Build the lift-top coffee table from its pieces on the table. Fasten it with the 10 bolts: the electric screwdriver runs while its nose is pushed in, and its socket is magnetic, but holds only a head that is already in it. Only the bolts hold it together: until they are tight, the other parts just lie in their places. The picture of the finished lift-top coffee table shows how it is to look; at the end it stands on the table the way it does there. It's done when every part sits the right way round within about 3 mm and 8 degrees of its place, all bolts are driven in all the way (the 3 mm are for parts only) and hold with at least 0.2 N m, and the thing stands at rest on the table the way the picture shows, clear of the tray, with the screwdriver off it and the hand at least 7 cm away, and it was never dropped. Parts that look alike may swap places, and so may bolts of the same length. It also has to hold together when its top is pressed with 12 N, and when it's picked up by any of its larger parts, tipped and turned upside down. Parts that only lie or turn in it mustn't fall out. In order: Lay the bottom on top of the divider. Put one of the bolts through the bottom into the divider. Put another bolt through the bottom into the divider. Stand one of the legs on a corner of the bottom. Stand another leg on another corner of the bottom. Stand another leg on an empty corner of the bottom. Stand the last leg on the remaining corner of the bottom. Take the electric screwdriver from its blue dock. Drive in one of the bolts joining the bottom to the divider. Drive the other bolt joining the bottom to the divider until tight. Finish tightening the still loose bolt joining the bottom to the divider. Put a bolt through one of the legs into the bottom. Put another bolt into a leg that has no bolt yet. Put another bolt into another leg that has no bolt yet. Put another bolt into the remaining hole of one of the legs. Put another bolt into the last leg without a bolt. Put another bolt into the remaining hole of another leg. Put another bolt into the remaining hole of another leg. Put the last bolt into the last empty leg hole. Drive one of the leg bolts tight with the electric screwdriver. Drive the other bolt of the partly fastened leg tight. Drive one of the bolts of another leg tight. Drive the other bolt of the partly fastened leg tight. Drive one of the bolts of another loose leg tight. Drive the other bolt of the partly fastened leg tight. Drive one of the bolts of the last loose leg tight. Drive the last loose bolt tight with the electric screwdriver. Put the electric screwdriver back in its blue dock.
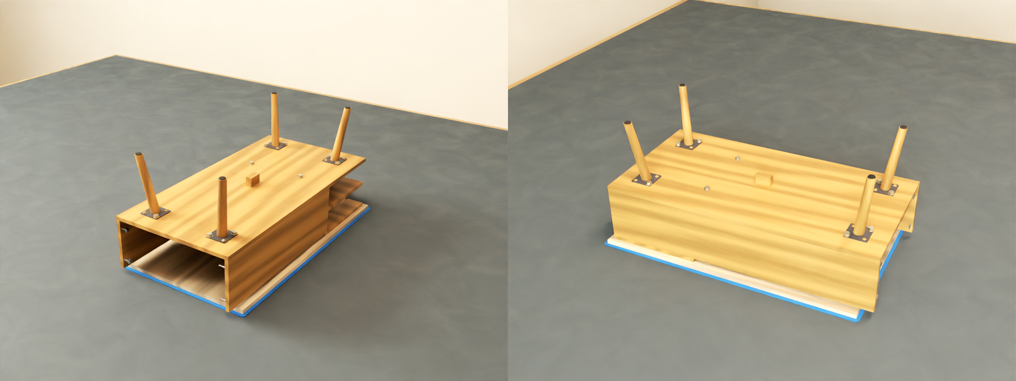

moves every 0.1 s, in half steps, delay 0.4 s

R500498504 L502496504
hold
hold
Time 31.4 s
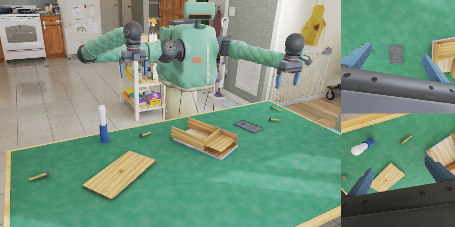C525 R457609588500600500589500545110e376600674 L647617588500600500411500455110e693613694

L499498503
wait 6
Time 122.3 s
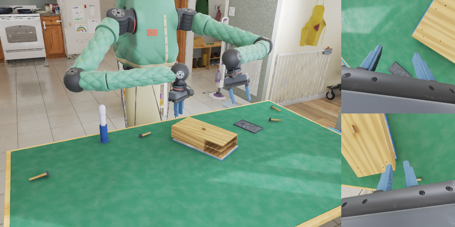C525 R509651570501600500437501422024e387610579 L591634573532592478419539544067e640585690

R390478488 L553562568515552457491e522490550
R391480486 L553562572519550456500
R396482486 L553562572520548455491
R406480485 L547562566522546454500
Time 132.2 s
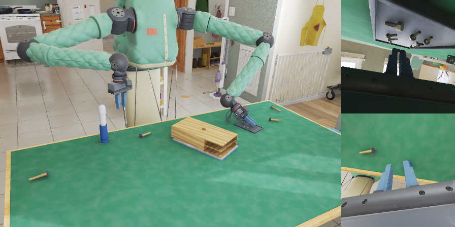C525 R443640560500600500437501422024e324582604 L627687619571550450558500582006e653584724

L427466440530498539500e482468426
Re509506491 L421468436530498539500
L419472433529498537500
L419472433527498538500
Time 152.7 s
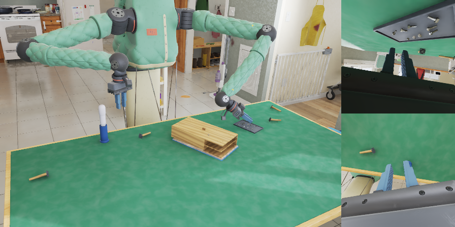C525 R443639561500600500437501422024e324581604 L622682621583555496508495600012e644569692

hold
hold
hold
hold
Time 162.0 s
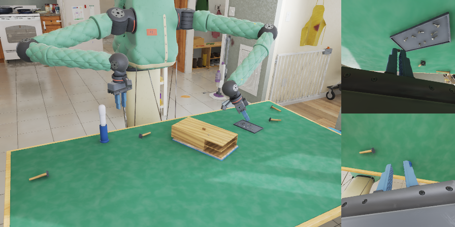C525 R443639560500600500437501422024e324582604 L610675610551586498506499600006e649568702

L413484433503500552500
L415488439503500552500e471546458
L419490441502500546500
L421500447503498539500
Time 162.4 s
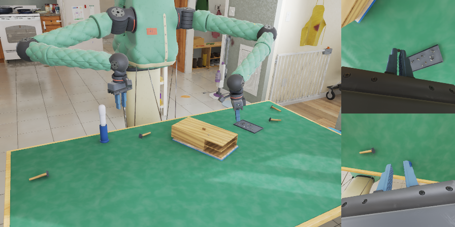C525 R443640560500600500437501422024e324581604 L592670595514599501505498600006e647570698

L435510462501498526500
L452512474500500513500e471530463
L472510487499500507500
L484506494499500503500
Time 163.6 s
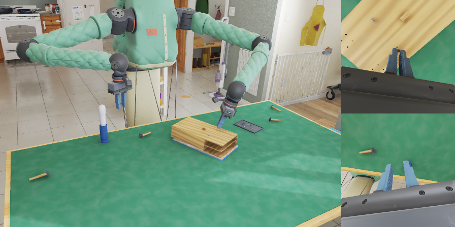C525 R443640560500600501437501422024e324582604 L565670576470595503506498600006e637583684

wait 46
L499500503498500501500
L499504503494500501500
L496506502491500500500
L496506502491500500500
L496504500494500501500
L497502499
L499500498
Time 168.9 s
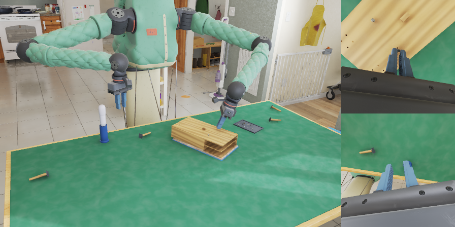C525 R443640560500600501437501422024e324582604 L565672576470595500506502600006e637584685

hold
L503500501
L504500503
L503500505
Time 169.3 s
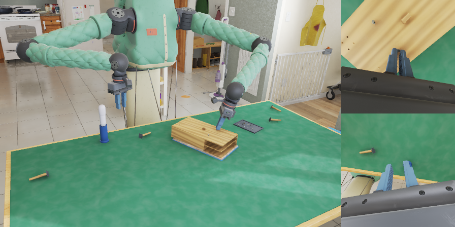C525 R443640560500600500437501422024e324582604 L564672575469595498506504600006e637585686

L498500505
hold
L496496502
L498496501
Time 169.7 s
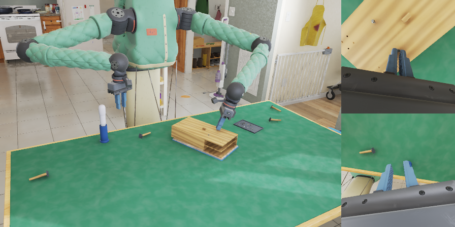C525 R443640560500600501437501422024e324582604 L564673575469595498506504600006e637585686

hold
L503498501
hold
L502498504
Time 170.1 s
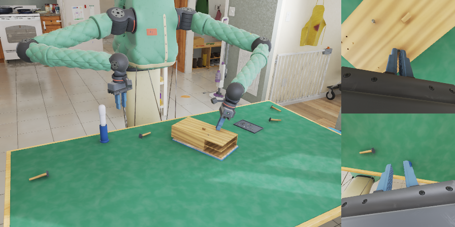C525 R443640560500600500437501422024e324582604 L564673575469595498506504600006e637585686

L502498504
hold
hold
hold
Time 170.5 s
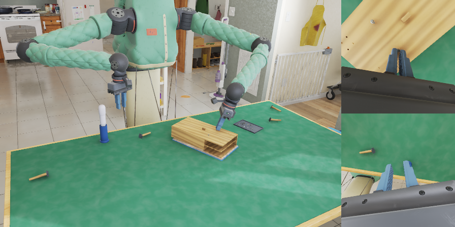C525 R443640560500600501437501422024e324582604 L564673575469595498506504600006e637585686

hold
hold
hold
hold
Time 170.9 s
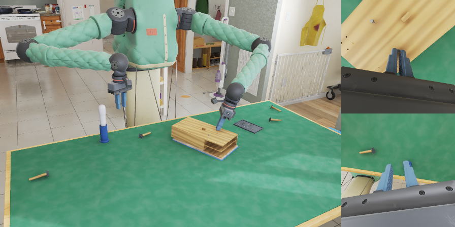C525 R443640560500600500437501422024e324582604 L564673575469595498506505600006e637586686

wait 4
L500498504
L501500506
hold
L503500505
L502500504
L502500504
hold
L499498503
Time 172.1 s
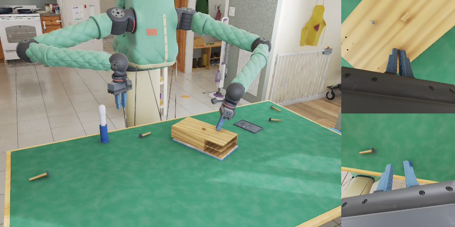C525 R443640560500600500437501422024e324582604 L564673576469595497506505600006e637586686

hold
L499498503
hold
L501500502
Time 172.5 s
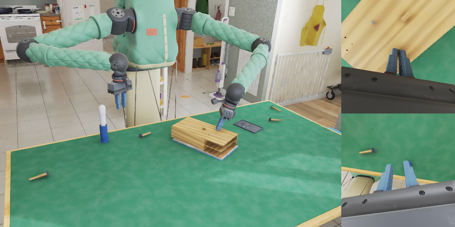C525 R443640560500600501437501422024e324582604 L564674576469595498506505600006e637586686

hold
hold
hold
hold
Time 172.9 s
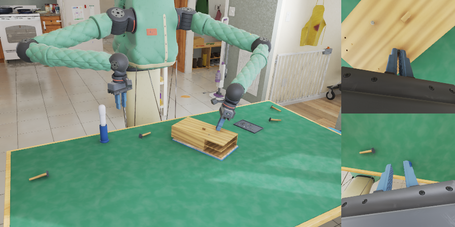C525 R443640560500600500437501422024e324582604 L564674576469595498506504600006e637586686

hold
hold
hold
hold
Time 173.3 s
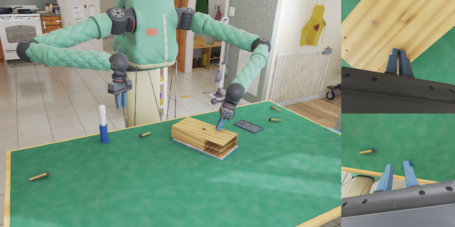C525 R443640560500600500437501422024e324582604 L564674576469595498506504600006e637586686

hold
hold
hold
hold
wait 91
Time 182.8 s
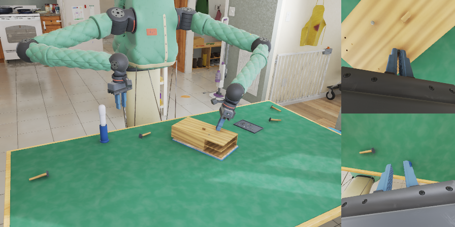C525 R443640560500600500437501422024e324582604 L564674576469595498506504600006e637586686

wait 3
L501500502500500500515
L501500502500500500511
hold
hold
R499496503 L502498504
R498494501500498500500 L504494503
R491492495499494498500 L510488502
R483490488502492495500 L514478502
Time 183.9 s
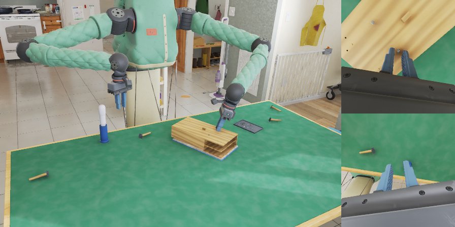C525 R443640560500600501437501422024e324582604 L564674576469595498506504600017e637586686

R470492479503486492500 L519472507500496500500e502486499
R458498467505480487500 L522472514504492500500
R445508455505474482504 L532476525510486502504
R436520446504472480500 L541482536517478503500
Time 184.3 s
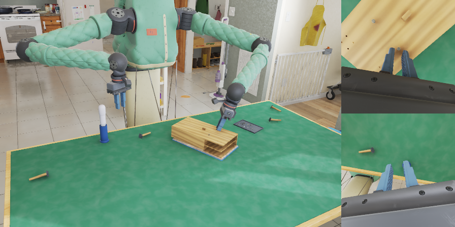C525 R442639559501600501439501421024e324581605 L565673576469595498506504600017e637586686

R433524443501472479500 L553484546521470501500
R424528439501472479500 L566488555525464501500e521490534
R421528438501472479500 L573492565526462503500
R422530435501472479500 L578494574529460501500e524490546
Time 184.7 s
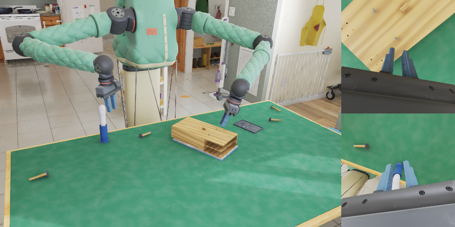C525 R431641549513599506455511411028e316575612 L572668580468595501496497600021e641582691

R425530436499474479500 L577496578531460500500
R425534436497474479503 L584496582532458498500e522488550
R427534440497476479500 L585498584532460498500
R427536440497476479500 L585500584531460496500
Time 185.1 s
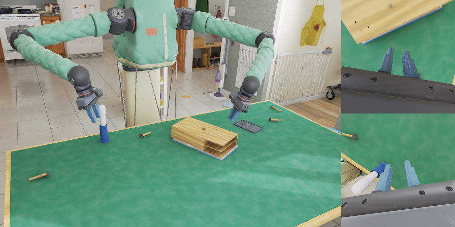C525 R417647537525596511474517405028e311572617 L585666591466594508472481594021e646580700

R428538442495476480500 L582504583531462496505e517492545
R427536440493476481497e529544473 L583502585531462494500
R426536438495478480500 L584500582531462492503
R426536438494478478500 L586500583531464492500
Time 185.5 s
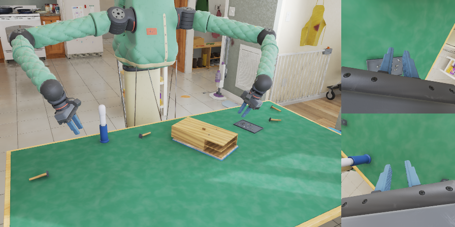C525 R399656522539591516498519402031e311574617 L604666610463590520443460571021e653576717

R428544442492478479500 L585506584531466492500
R428544442490478480500 L586506587533464491500e508494534
R433546448490478480500 L586508587532464489500
R441546455492480479504 L585506584532466489500
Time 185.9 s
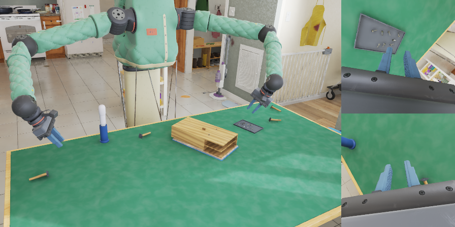C525 R385663509548585520514515402028e314579614 L620667625460587528426451546026e656573727

R454542464495486485500 L584504586533466486500e502496523
R468538475495490489500 L584504588535466485505
R481528484496494495500 L585506590534466484503
R491518495 L584512586534468484500e503502510
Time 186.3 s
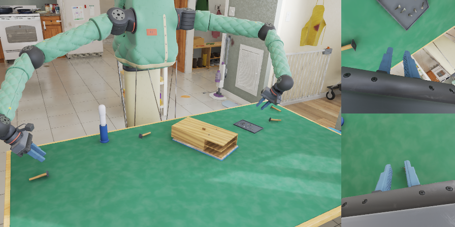C525 R370673497558578524532505405028e325591607 L638669643457582537414450513024e658571738

R498506501498498501500e532516478 L585512585536468483500
L581516581535470481500
R501494502500500500503 L575518577533470480500
L570524573533472482500
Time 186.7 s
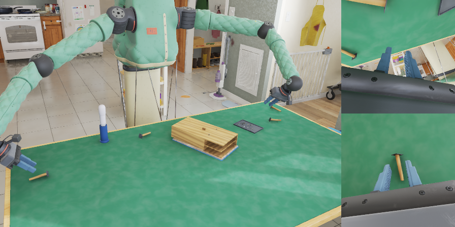C525 R363681492562574525538500407032e338599599 L655671661455576546411460479027e659570747

L559522563530476483500
R500496504500500500495 L547522553525482483505
L535520541518486487503
L525518528510492493500
